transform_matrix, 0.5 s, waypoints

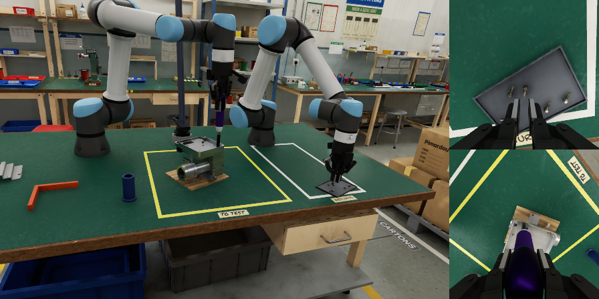R 420 54 301, 0 2 -100, 71 -71 -1, 34. L 590 490 49, 0 0 -100, 19 98 0, 11. Camera 1445 -292 544, -88 32 -36, 32 95 7
right matrix: 0.708 0.706 -0.002 0.420 0.706 -0.708 0.016 0.054 0.010 -0.012 -1.000 0.301; gripper: 0.034
left matrix: -0.982 0.189 0.002 0.590 0.189 0.982 -0.002 0.490 -0.003 -0.002 -1.000 0.049; gripper: 0.011

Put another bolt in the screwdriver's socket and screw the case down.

right matrix: 0.708 0.706 0.003 0.419 0.706 -0.708 0.009 0.055 0.008 -0.004 -1.000 0.300; gripper: 0.024
